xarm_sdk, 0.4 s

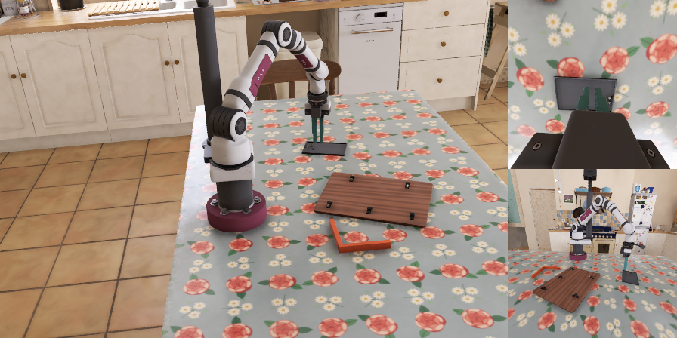R 291 369 54, 1 3 -100, -94 33 0, 11. Camera 45 -1306 819, 1 89 -46, 100 -4 -7
arm.set_servo_cartesian([290.7, 369.1, 54.3, -179.9, 1.7, -109.5])
arm.set_gripper_position(115)

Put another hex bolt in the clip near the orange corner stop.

arm.set_servo_cartesian([275.3, 399.7, 34.1, -179.8, 0.7, -109.4])
